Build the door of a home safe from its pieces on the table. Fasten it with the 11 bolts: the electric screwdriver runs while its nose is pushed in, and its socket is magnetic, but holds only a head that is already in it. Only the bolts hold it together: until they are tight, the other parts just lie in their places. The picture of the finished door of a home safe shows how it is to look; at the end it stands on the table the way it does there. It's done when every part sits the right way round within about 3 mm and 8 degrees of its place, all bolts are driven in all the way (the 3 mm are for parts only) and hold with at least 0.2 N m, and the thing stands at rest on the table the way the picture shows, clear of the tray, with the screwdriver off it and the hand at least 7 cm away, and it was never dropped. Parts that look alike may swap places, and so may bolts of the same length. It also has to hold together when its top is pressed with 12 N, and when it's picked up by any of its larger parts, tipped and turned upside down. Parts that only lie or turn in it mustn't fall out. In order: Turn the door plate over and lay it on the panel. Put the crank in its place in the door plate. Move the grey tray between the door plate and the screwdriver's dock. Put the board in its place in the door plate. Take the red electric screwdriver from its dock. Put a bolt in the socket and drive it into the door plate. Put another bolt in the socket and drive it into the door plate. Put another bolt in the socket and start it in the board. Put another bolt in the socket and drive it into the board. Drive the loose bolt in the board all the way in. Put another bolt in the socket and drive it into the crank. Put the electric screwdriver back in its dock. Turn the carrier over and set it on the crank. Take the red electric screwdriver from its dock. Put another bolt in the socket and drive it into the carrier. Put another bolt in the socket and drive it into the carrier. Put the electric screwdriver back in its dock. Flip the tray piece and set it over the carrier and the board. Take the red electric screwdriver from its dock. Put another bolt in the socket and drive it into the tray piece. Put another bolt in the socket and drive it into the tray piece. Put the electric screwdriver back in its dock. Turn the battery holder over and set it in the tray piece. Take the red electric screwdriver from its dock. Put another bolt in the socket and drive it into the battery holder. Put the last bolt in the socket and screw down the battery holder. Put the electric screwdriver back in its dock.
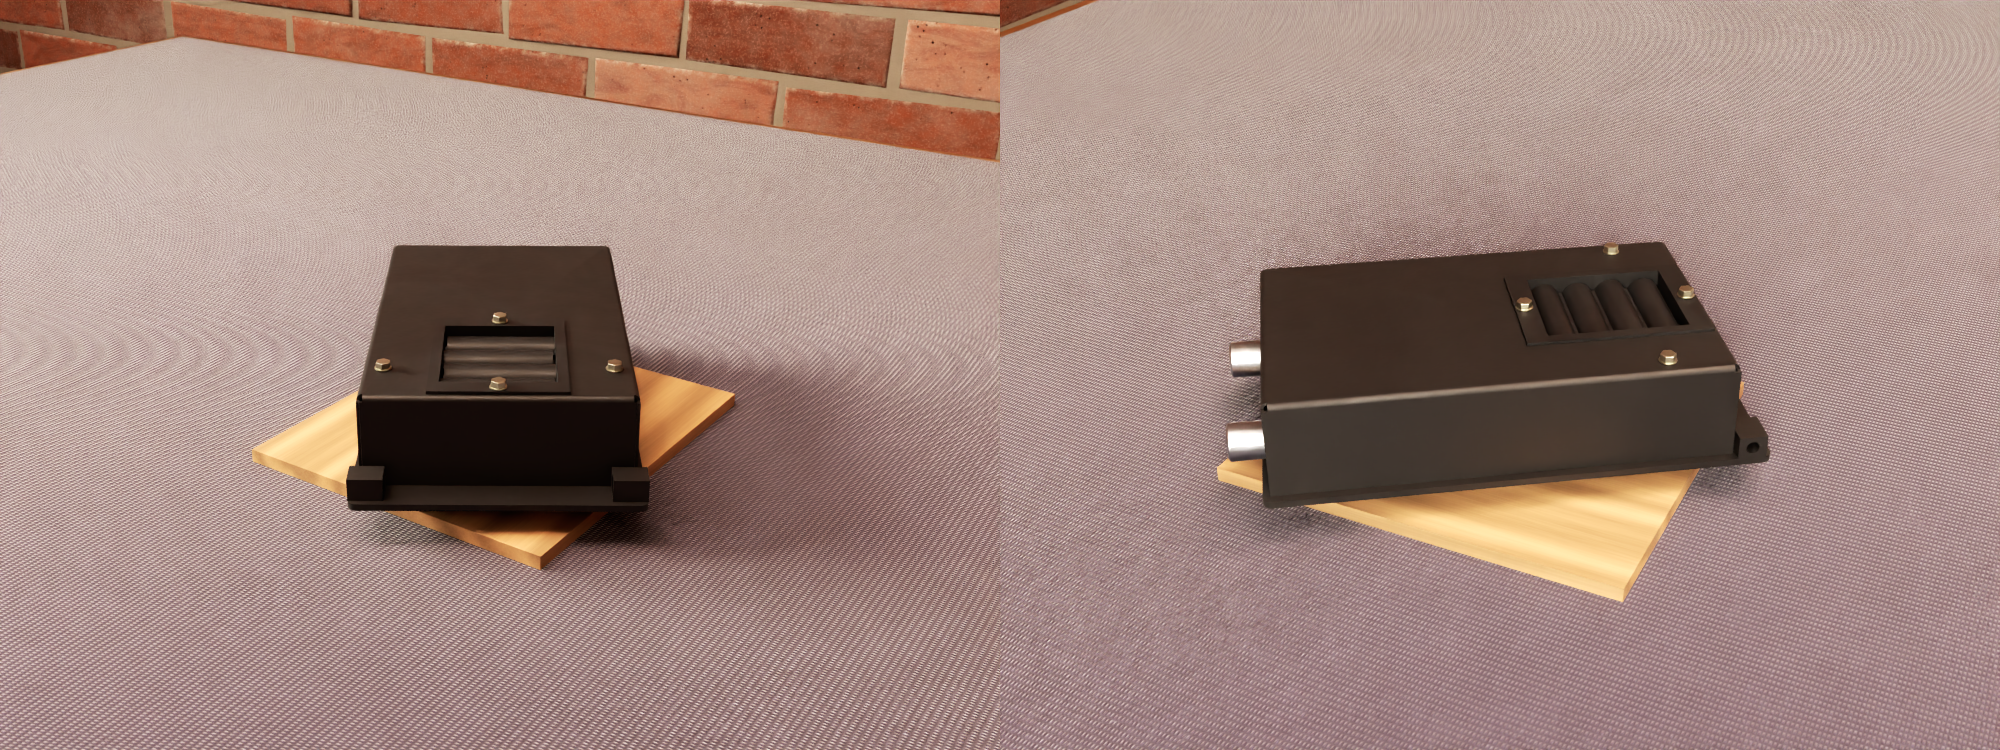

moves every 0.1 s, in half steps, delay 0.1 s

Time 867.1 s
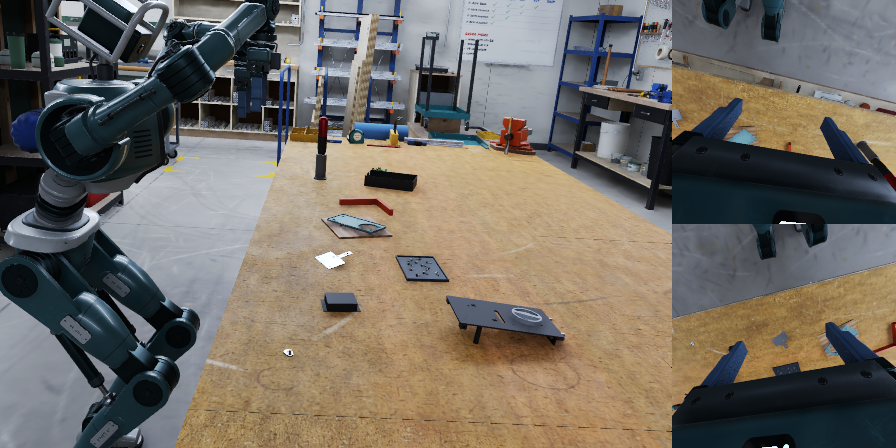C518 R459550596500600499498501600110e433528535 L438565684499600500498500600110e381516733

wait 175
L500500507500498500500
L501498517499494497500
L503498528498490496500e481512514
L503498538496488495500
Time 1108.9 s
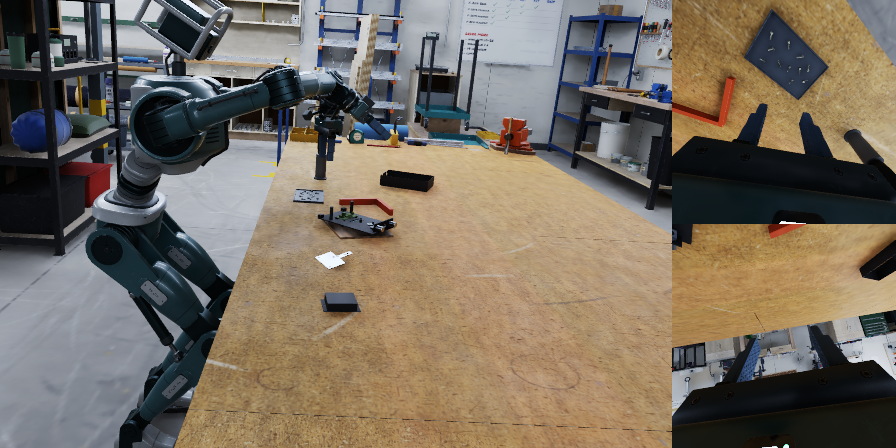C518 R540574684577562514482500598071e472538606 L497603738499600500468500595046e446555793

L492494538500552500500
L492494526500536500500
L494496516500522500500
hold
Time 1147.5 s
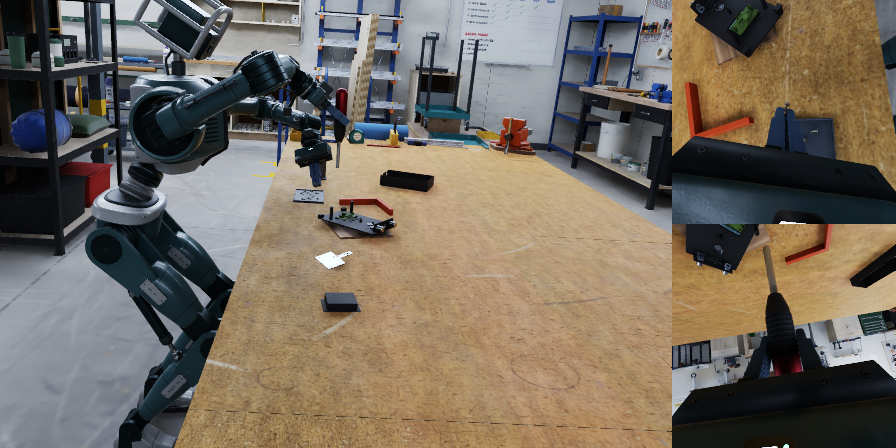C518 R511565673578561514482501598034e463529591 L493619707518575436407534512002e436574800

R491508547 L528472454430472526500
R491510549 L530472455432476527500
R492512541 L527476456447482522500
R494514527501498498500 L520480458464490514500
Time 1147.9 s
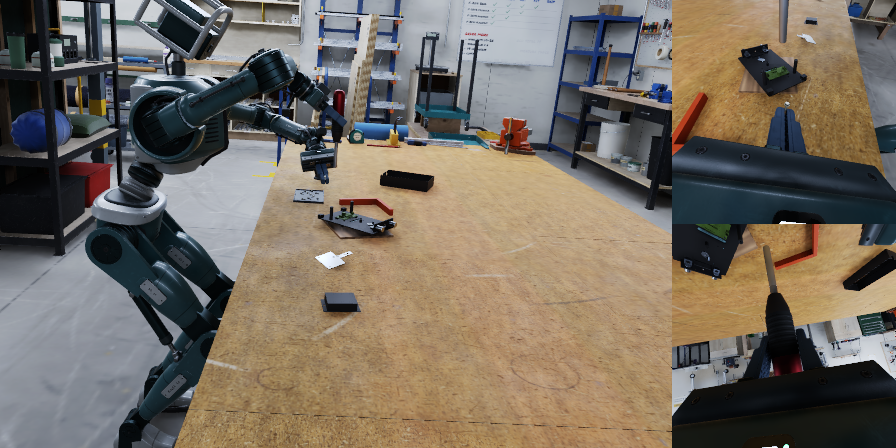C518 R509567683578561514482501598034e466529600 L499613697525539411403512479002e434583799

R496514514 L514484457480496508500
R497514505 L511490462491498503500
R499510502 L509492472
R499506502 L506496484
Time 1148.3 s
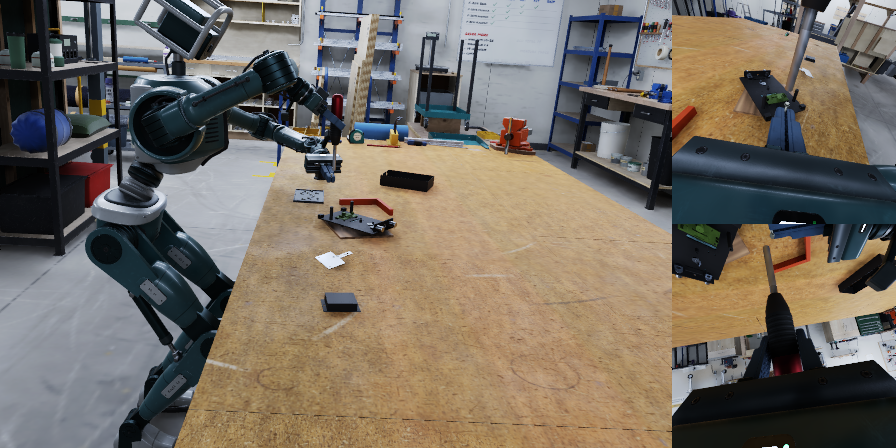C518 R508571687578561514481500598034e467530604 L503609688527524407404500472002e439590794

L502498494500500500500
L500498500
hold
hold
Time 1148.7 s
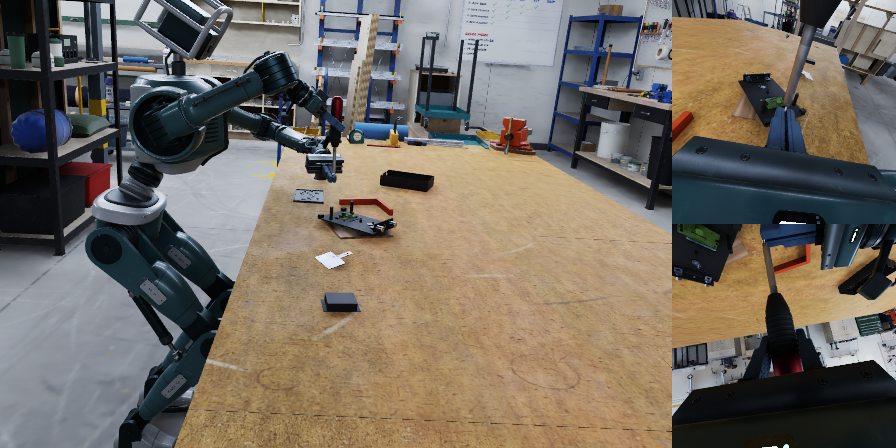C518 R508571687578561515481500598034e467530604 L504609686527524407404500472002e440590794

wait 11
R498500499
R497502498
R499504497
hold
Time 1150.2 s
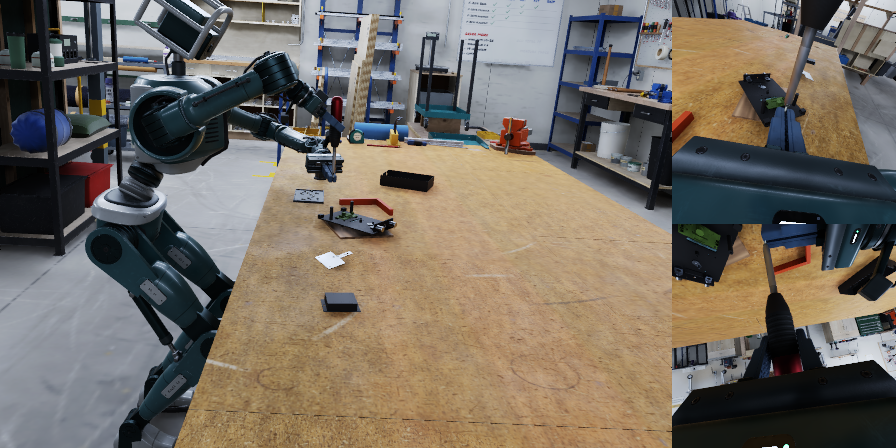C518 R508572687578561515481501598034e467530604 L504609686527524407404500472002e440590794

R500502500
R497504501
hold
hold
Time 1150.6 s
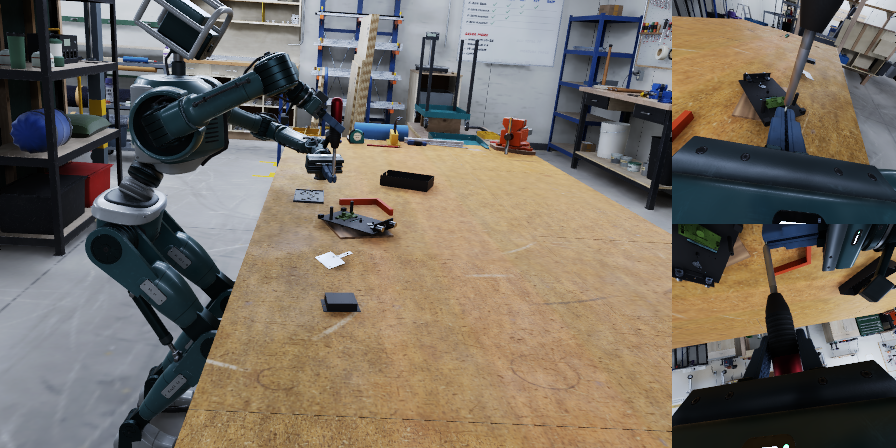C518 R508572687578561515481500598034e468531604 L504609686527524407404500472002e440590794

R500502500
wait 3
R500506500
R500508500
R500510500
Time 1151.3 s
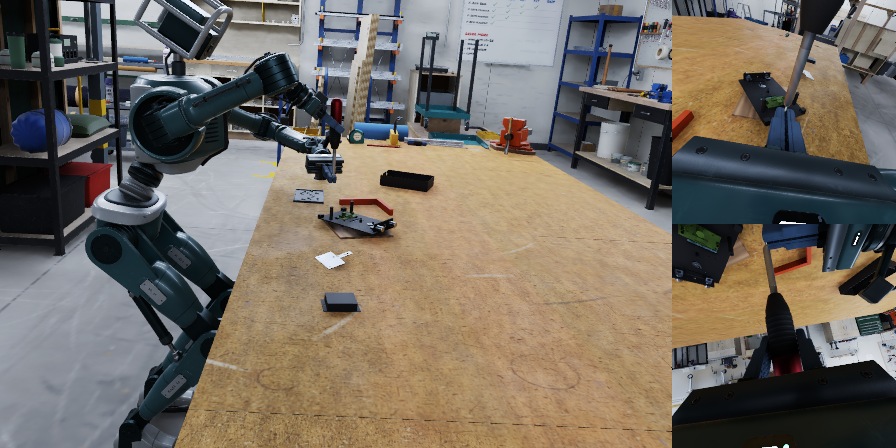C518 R508573687578561515481500598034e468531604 L504609686527524407404500472002e440590794

R500510500
R500512500
R498512499
hold
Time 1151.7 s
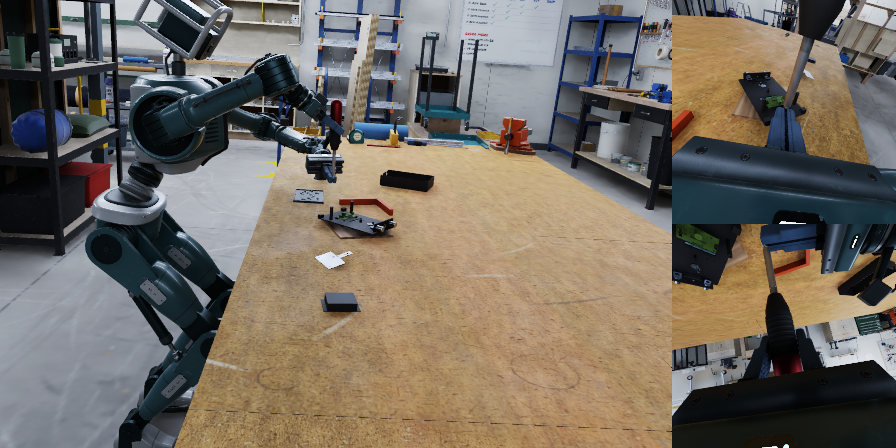C518 R508574687578560515481499598034e468531604 L504610686527525407404500473002e440590794

hold
R501506498
hold
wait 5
R501502498
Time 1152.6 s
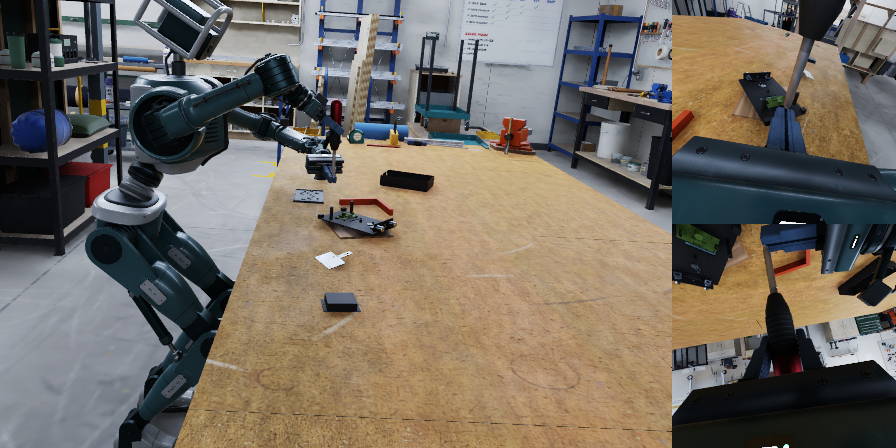C518 R508574687578560515481500598034e468531604 L504609686527524407404500472002e440590794

R501496498
R500496500497494501500
R501498503497484501500
R501502503497474501500
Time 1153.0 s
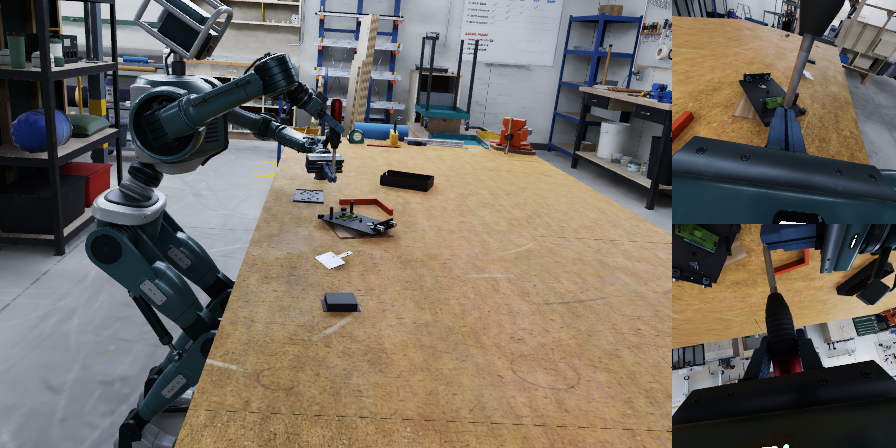C518 R508572688577561519476500597034e468531602 L504609686527524407404500472002e440590794

R498502503498466499500
R494500501498464499500
R494500501498464499500
R494502501497462501500
